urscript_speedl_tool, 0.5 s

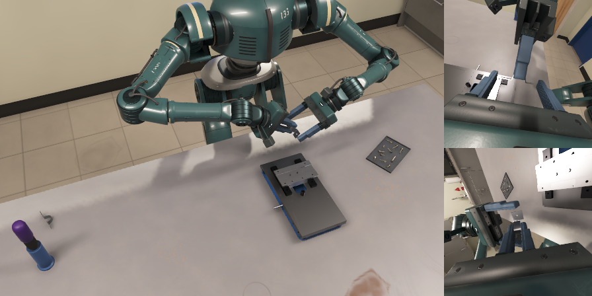R 210 898 880, 76 58 30, -54 82 -21, 14. L 225 907 887, -81 50 -31, -36 0 93, 82. Base. Camera 1091, 0 75 66, 100 0 0

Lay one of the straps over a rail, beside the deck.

speedl(in_tool([0.003, 0.000, 0.003, -0.03, 0.00, 0.00]), a=5) # right
rq_move(254) # right
speedl(in_tool([-0.012, -0.003, -0.108, 0.00, 0.00, 0.00]), a=5) # left
rq_move(64) # left
set_base([0.000, 0.000, 0.000])
